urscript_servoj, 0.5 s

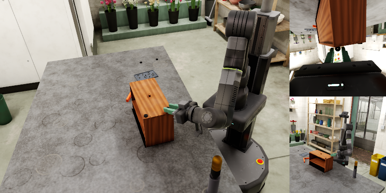R joints -19 41 100 -64 90 -36, 514 -87 197, -3 -96 -28, 100 -3 0, 25. Torso joints 355. Base. Camera 1143 447 867, -55 -60 -59, -69 72 -8
servoj([-0.3247, 0.7100, 1.7458, -1.1157, 1.5746, -0.6326])
rq_move(198)
set_torso([0.355])
set_base([0.000, 0.000, 0.0000])

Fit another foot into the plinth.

servoj([-0.2693, 0.5613, 1.6919, -0.8780, 1.3700, -0.8510])
